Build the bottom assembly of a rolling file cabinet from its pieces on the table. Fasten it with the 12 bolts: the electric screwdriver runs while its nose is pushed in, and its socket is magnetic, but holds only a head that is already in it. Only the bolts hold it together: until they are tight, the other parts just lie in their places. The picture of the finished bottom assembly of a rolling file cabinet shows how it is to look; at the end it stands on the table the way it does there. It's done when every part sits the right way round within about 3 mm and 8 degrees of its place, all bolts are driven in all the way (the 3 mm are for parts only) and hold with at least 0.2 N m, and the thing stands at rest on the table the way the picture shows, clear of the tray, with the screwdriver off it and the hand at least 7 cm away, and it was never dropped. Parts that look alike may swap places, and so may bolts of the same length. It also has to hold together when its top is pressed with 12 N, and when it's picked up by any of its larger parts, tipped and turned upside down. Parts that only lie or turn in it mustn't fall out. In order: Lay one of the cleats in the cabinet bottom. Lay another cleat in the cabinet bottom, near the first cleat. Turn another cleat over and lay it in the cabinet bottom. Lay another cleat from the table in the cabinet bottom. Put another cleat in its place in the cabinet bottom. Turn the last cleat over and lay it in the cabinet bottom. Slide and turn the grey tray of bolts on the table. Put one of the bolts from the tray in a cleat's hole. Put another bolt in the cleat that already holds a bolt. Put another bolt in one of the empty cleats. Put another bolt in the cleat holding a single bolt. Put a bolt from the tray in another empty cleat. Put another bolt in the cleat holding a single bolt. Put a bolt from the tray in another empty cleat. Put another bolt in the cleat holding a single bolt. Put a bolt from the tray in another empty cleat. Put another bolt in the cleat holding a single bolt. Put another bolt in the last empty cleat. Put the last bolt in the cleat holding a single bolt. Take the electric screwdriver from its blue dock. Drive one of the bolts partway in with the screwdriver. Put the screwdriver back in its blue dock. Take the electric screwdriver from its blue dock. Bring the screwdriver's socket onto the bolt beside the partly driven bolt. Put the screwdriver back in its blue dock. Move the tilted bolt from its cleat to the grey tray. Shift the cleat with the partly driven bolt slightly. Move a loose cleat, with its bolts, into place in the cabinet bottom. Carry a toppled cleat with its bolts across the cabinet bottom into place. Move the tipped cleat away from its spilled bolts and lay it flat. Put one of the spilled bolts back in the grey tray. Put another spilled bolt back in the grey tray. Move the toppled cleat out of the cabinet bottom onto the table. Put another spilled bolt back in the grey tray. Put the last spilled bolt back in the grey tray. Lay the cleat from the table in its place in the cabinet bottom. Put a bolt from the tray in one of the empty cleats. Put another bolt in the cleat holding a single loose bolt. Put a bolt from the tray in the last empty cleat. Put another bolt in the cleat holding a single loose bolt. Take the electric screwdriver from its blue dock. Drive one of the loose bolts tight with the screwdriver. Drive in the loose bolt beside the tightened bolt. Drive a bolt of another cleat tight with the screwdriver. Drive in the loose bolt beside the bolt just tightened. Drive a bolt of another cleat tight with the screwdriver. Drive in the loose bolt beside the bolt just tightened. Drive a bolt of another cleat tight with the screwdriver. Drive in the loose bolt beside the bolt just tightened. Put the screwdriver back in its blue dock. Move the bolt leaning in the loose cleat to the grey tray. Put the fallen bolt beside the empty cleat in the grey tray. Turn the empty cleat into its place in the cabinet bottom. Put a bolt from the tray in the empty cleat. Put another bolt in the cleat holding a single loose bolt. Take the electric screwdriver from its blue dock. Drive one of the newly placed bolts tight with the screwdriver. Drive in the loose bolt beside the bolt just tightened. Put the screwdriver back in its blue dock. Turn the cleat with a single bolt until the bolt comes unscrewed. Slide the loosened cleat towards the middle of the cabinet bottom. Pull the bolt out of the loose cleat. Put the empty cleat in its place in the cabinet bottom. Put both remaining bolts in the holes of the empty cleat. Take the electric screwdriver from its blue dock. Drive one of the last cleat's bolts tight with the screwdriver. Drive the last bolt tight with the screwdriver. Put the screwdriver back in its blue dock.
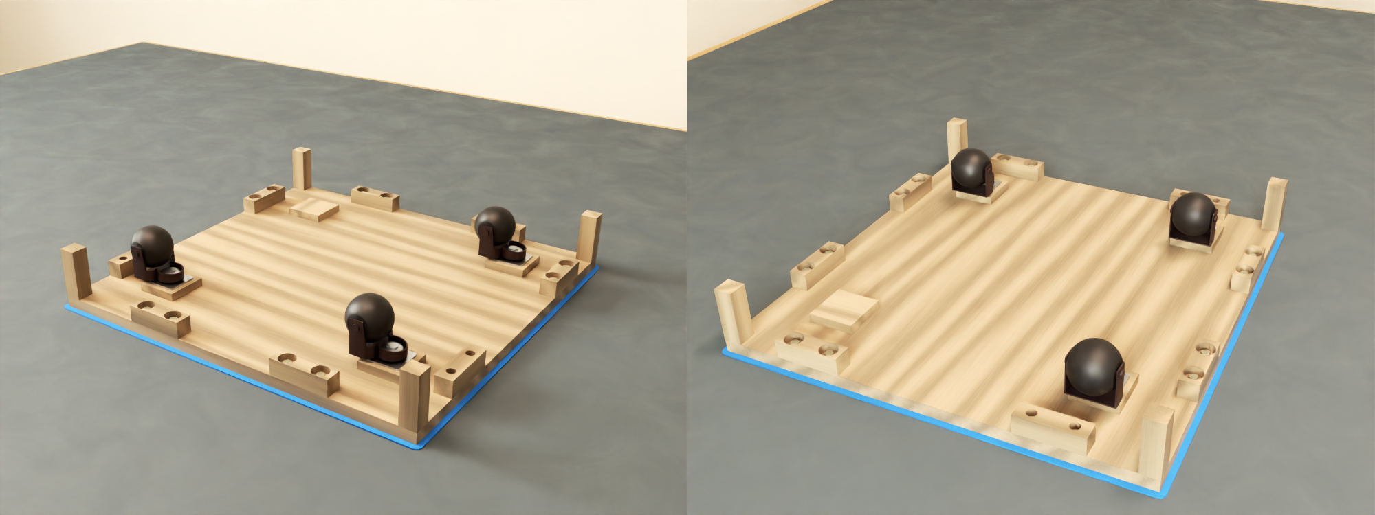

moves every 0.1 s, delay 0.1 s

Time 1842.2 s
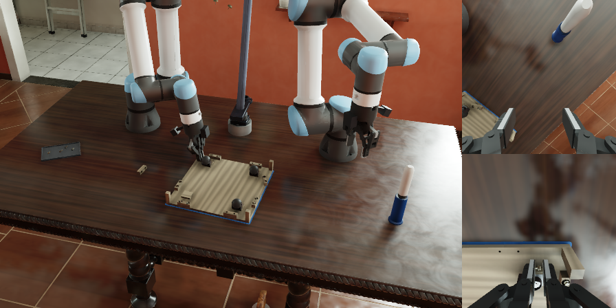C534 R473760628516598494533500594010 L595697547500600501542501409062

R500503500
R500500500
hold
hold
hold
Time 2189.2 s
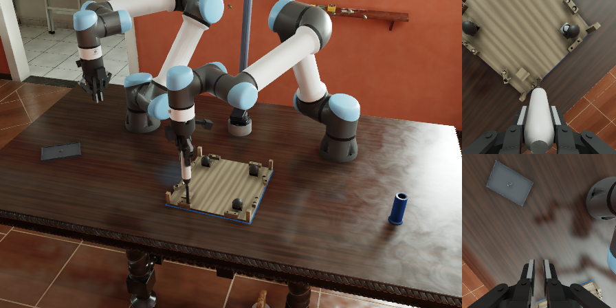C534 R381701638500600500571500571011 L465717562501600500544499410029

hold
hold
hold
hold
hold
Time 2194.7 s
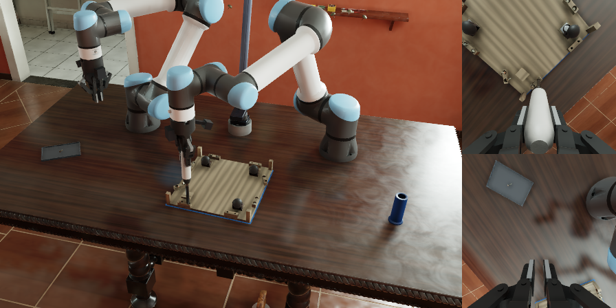C534 R381701638500600500571500571011 L465717562501600500544499410029

hold
hold
hold
hold
L501501499
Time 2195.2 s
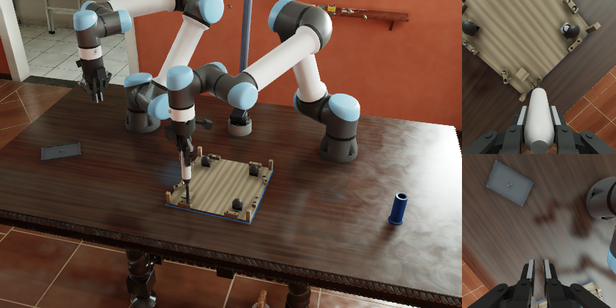C534 R381701638500600500571500571011 L465717562501600500544499410029

hold
hold
hold
hold
hold
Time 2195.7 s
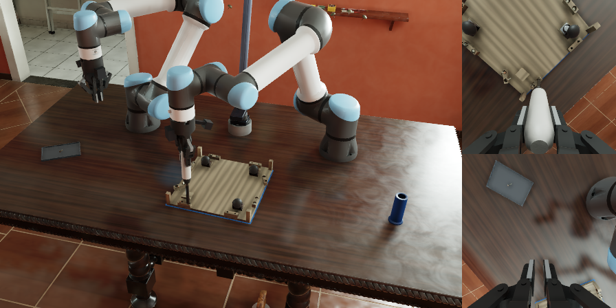C534 R381701638500600500571500571011 L465717562501600500544499410029

hold
hold
hold
hold
hold
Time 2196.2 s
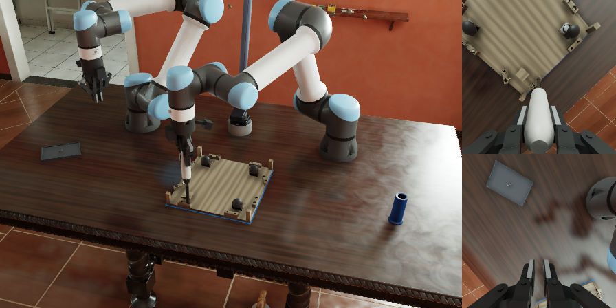C534 R381701638500600500571500571011 L465717562501600500544499410029

hold
hold
hold
hold
hold
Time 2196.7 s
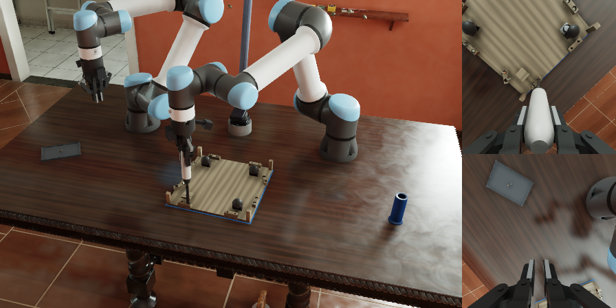C534 R381701638500600500571500571011 L465717562501600500544499410029

hold
hold
hold
hold
hold
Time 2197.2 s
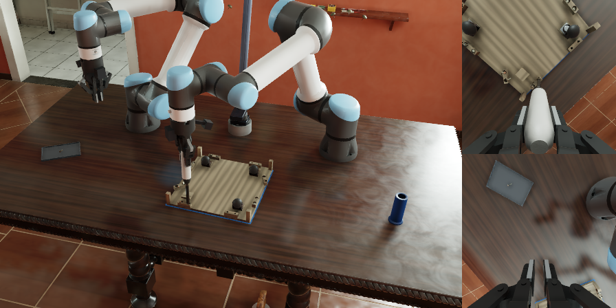C534 R381701638500600500571500571011 L465717562501600500544499410029

hold
hold
hold
hold
hold
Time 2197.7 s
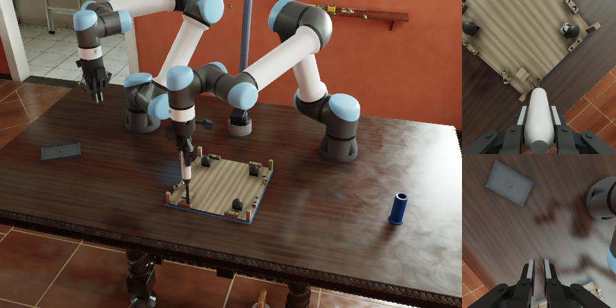C534 R381701638500600500571500571011 L465717562501600500544499410029

hold
hold
hold
hold
hold
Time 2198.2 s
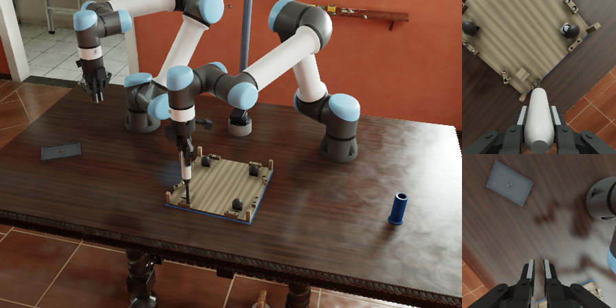C534 R381701638500600500571500571011 L465717562501600500544499410029

hold
hold
hold
hold
hold
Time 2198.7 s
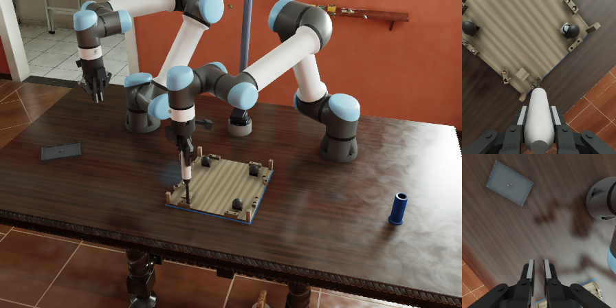C534 R381701638500600500571500571011 L465717562501600500544499410029

hold
hold
hold
hold
hold
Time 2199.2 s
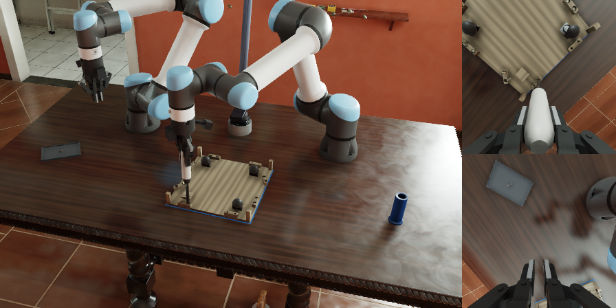C534 R381701638500600500571500571011 L465717562501600500544499410029

L501505500
L501508500
L501507500
hold
L501505500
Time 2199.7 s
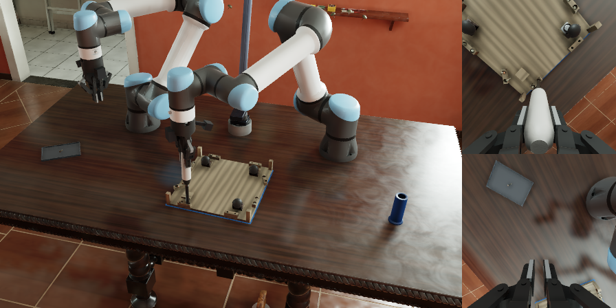C534 R381701638500600500571500571011 L465719562501600499544499410029

L500505500
L501506500
L501506500
hold
L500506500
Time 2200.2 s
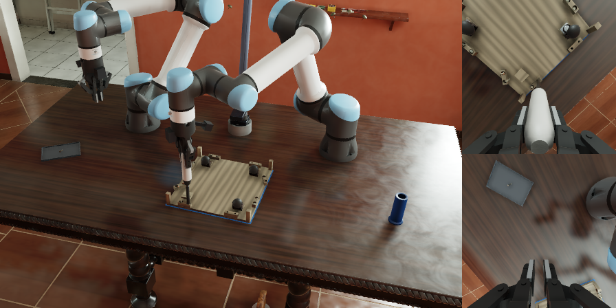C534 R381701638500600500571500571011 L465719562501600499544499410029

L500507500
hold
hold
hold
hold
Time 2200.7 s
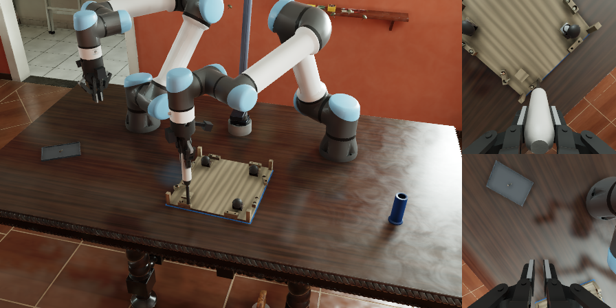C534 R381701638500600500571500571011 L465719562502600499544499410029

hold
hold
hold
hold
L501506500
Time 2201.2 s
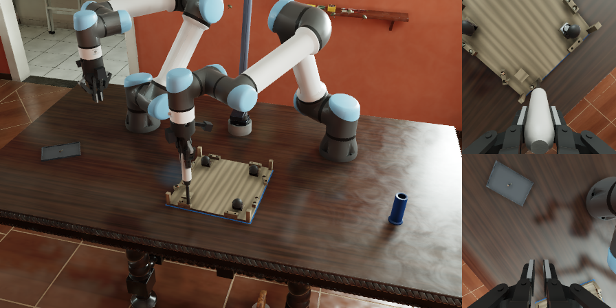C534 R381701638500600500571500571011 L465719562502600499544499410029

hold
hold
hold
L500504500
L500501500
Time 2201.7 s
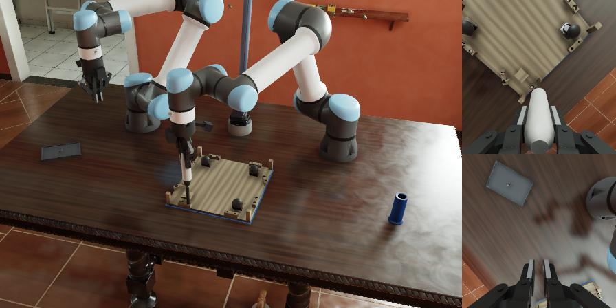C534 R381701638500600500571500571011 L465719562502600499544499410029

L500498500
L500495500
L500495500
hold
hold
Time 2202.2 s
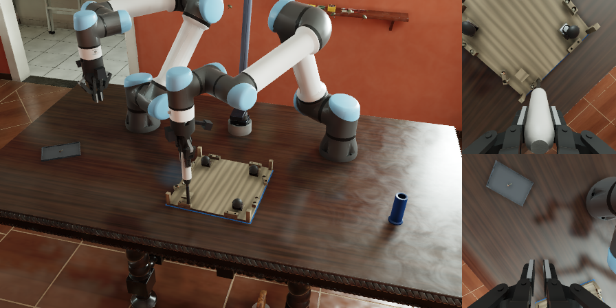C534 R381701638500600500571500571011 L465718562502600499544498410029

hold
hold
hold
hold
hold
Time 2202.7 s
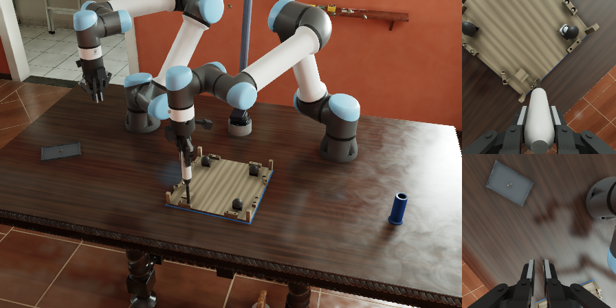C534 R381701638500600500571500571011 L465717562502600499544498410029

hold
hold
hold
hold
hold
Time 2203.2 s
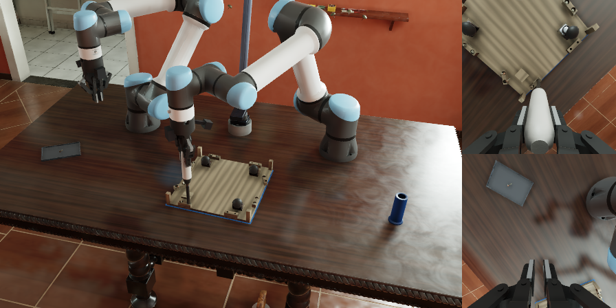C534 R381701638500600500571500571011 L465717562502600499544498410029

hold
hold
hold
hold
hold
hold
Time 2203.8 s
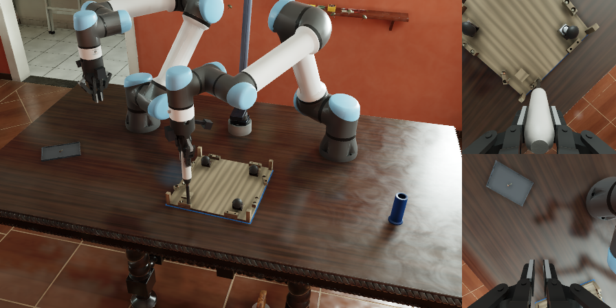C534 R381701638500600500571500571011 L465717562502600499544498410029

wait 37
L498496500
L495490501
L490489502
L485492502
L483496502
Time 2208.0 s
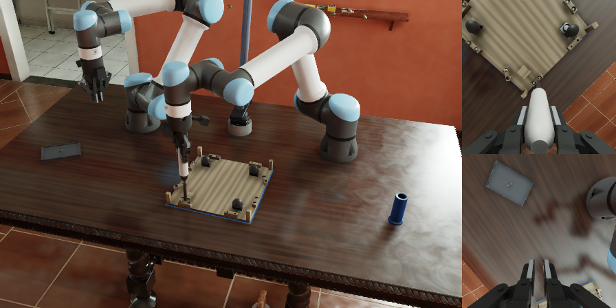C534 R381701638500600500571500571011 L461714563502600499544498410029

L484497502
L490498501
L495500500
hold
L500499500
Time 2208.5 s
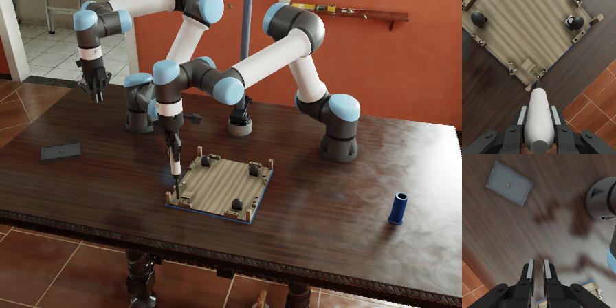C534 R381701638500600500571500571011 L456713563502600499544498410029

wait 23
L501500501
L502500502
L503501503
L504502505
L506503507
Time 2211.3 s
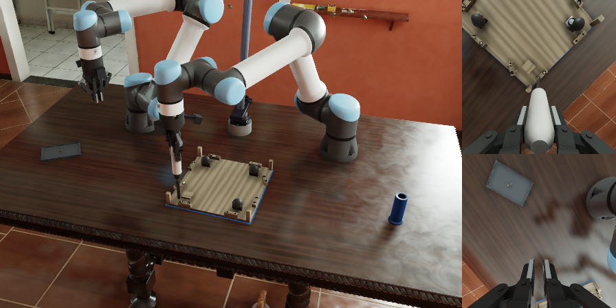C534 R381701638500600500571500571011 L458714565502600499544498410029

L506503507
L505503506
L504504505
L503506503
L501508501
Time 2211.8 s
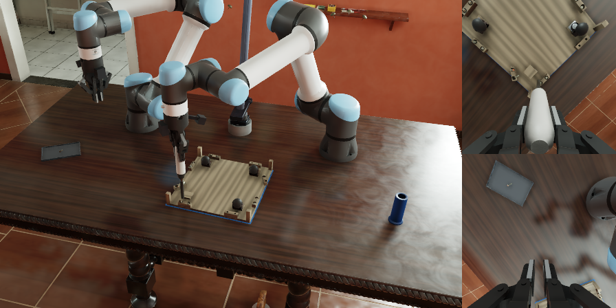C534 R381701638500600500571500571011 L460717567502600499544498410029

L499507500
L499505501
L500503501
hold
hold
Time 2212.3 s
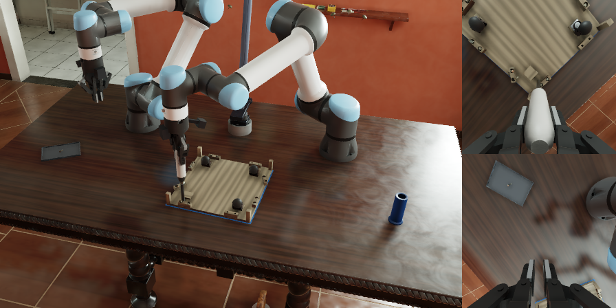C534 R381701638500600500571500571011 L460720568502600499544498410029

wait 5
L500500499
hold
L500499499
L500499499
L500499499
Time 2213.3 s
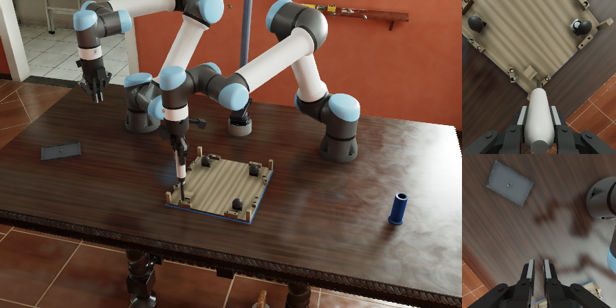C534 R381701638500600500571500571011 L460720567502600499544498410029

hold
hold
hold
hold
hold
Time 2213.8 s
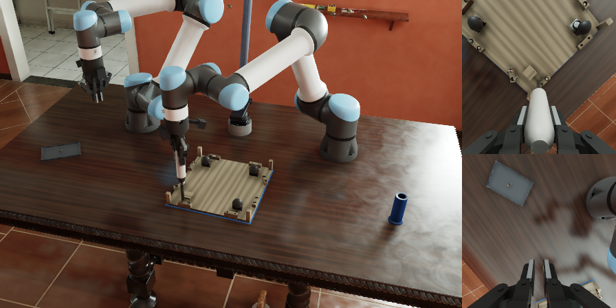C534 R381701638500600500571500571011 L460720567502600499544498410029

hold
hold
hold
hold
hold
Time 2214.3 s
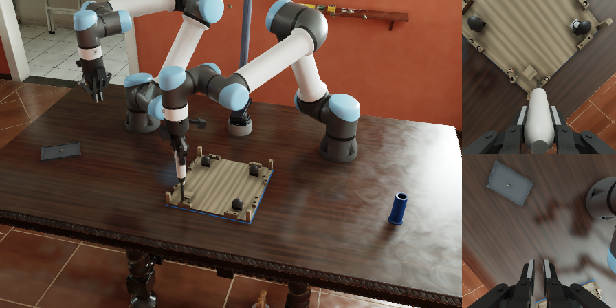C534 R381701638500600500571500571011 L460720567502600499544498410029

hold
hold
hold
hold
hold
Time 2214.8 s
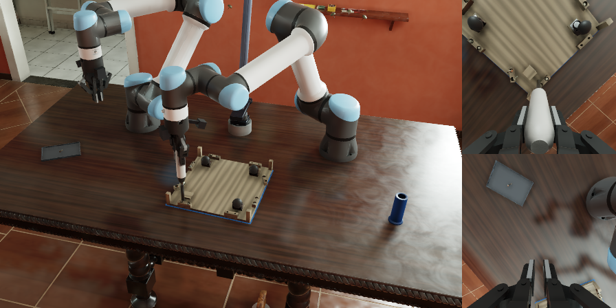C534 R381701638500600500571500571011 L460720567502600499544498410029

hold
hold
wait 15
L501497501
L501494502
L500491501
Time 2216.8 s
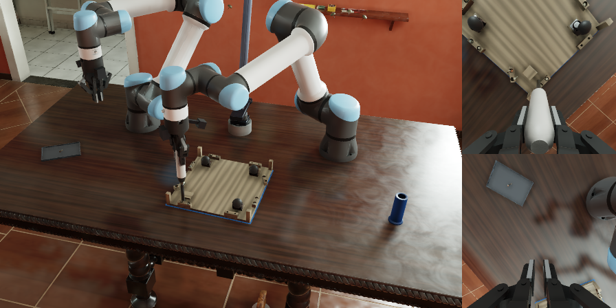C534 R381701638500600500571500571011 L460719567502600499544498410029

L500490500
L500490500
L500491500
L500494500
hold
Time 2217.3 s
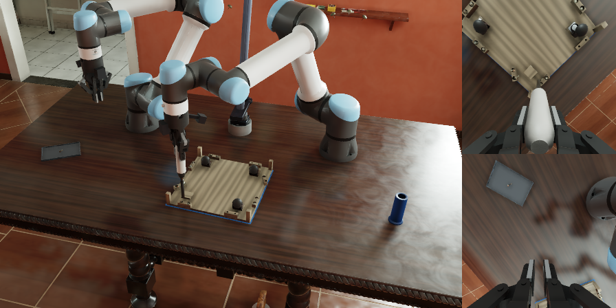C534 R381701638500600500571500571011 L460715568502600499544498410029

hold
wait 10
L500499499
L501496495
L503494490
L505496485
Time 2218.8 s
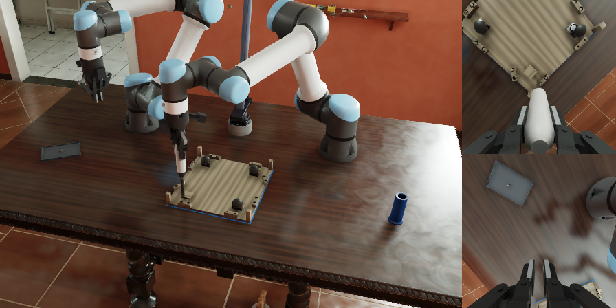C534 R381701638500600500571500571011 L461714566502600499544498410029

L506500483
L504501489
L501500497
hold
hold
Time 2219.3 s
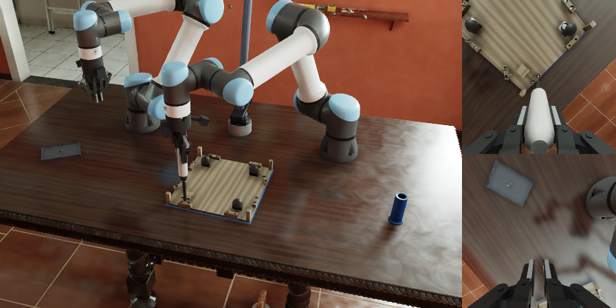C534 R381701638500600500571500571011 L462714561502600499544498410029

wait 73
L501500501
L503502502
L505504503
L505506503
L505506502
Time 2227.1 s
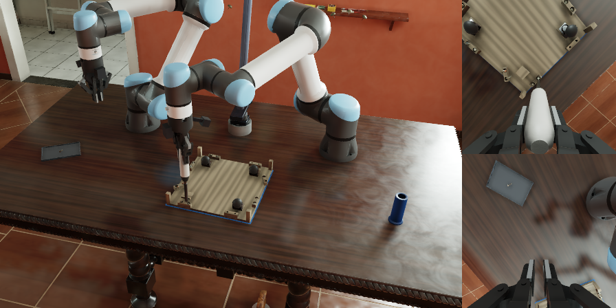C534 R381701638500600500571500571011 L464716562502600499544498410029

L503505501
hold
L500500500
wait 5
L500500500
L500503500
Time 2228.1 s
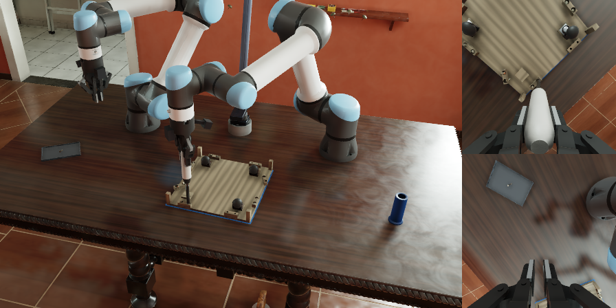C534 R381701638500600500571500571011 L465717562502600499544498410029

L500505500
L500506500
L500506500
L500507500
L500506500
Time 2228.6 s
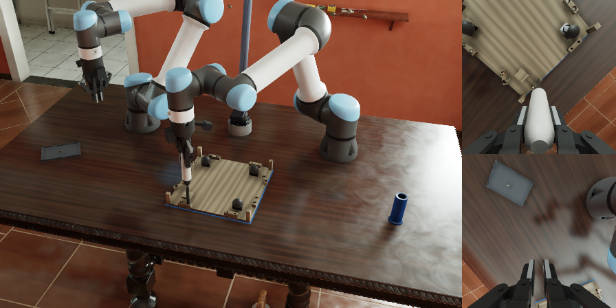C534 R381701638500600500571500571011 L465719562502600499544499410029

hold
L500506500
hold
L501507500
hold
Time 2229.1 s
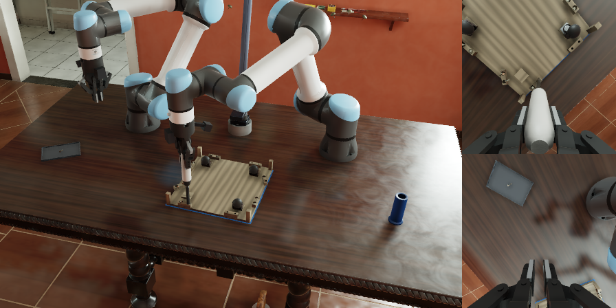C534 R381701638500600500571500571011 L465720562502600499544499410029

L501507501
hold
hold
hold
L501508500
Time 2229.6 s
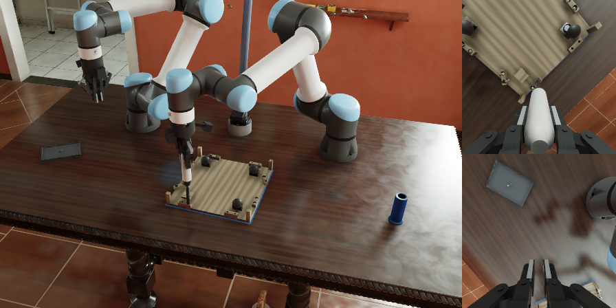C534 R381701638500600500571500571011 L465720562502600499544498410029

hold
hold
L500507501
hold
hold
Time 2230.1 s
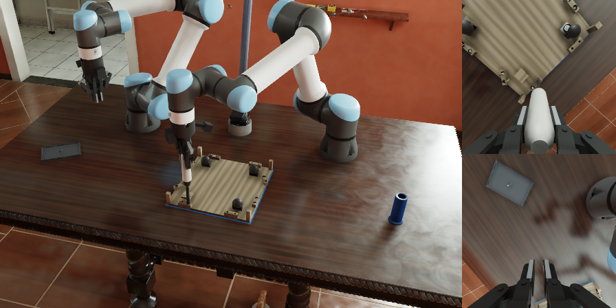C534 R381701638500600500571500571011 L465720562502600499544498410029

L501508500
hold
hold
hold
hold
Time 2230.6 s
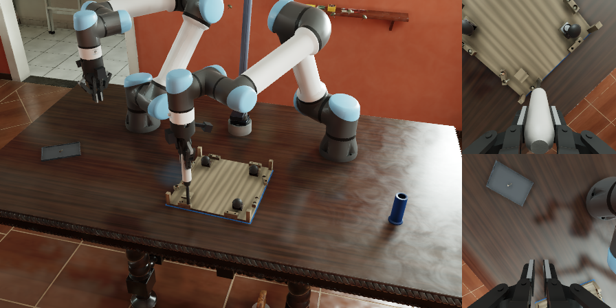C534 R381701638500600500571500571011 L465720562502600499544499410029

hold
hold
hold
hold
hold
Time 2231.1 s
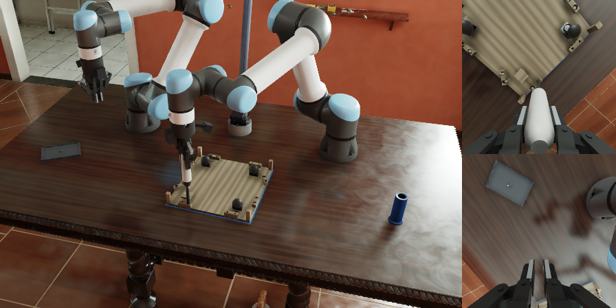C534 R381701638500600500571500571011 L465720562502600499544499410029

hold
L501508501
hold
hold
L500507501
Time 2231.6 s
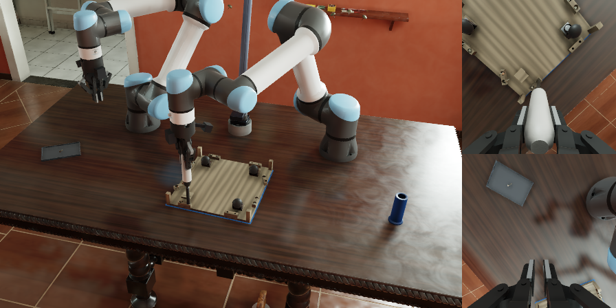C534 R381701638500600500571500571011 L465720562502600499545498411029

hold
hold
L501508500
hold
hold
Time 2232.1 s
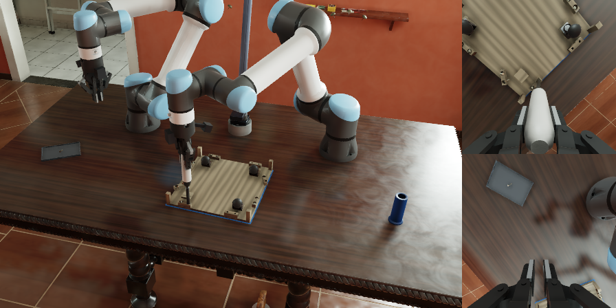C534 R381701638500600500571500571011 L465720562502600499544498410029

hold
hold
L501507501
hold
hold
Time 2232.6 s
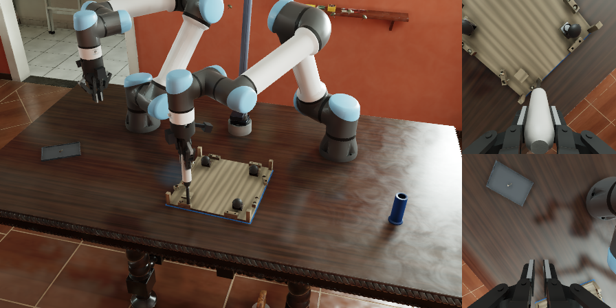C534 R381701638500600500571500571011 L465720562502600499544498410029

hold
hold
hold
hold
hold
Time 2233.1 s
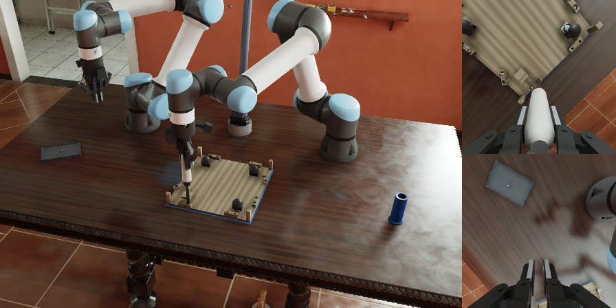C534 R381701638500600500571500571011 L465720562502600499544498410029

hold
hold
hold
L501504501
L501500501
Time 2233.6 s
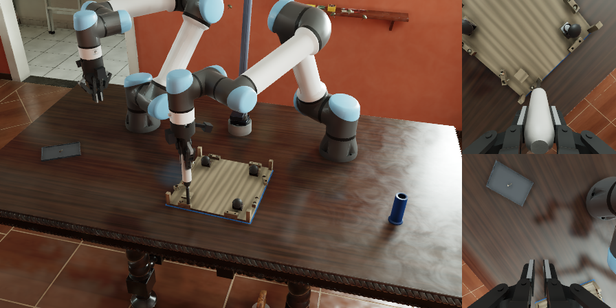C534 R381701638500600500571500571011 L465720562502600499544498410029

L501494501
L500489500
L497487500
L494488501
L489493501
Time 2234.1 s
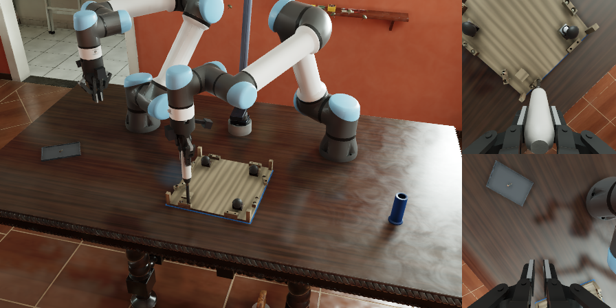C534 R381701638500600500571500571011 L464716562502600499544498410029

L483494501
L482497501
L485497501
L491498501
hold
